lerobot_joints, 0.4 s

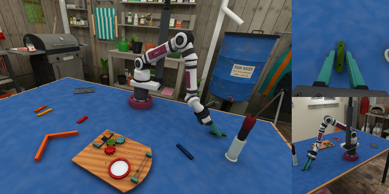R joints -64 53 111 119 39 8, 123 495 15, -14 69 -71, 98 20 0, 28. Camera 786 292 485, -85 -28 -46, -34 94 7
{"j1.pos": -64.3, "j2.pos": 52.9, "j3.pos": 111.1, "j4.pos": 118.6, "j5.pos": 38.9, "j6.pos": 7.8, "grip.pos": 35}

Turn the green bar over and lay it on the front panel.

{"j1.pos": -64.4, "j2.pos": 52.9, "j3.pos": 111.1, "j4.pos": 118.8, "j5.pos": 38.9, "j6.pos": 7.7, "grip.pos": 8}
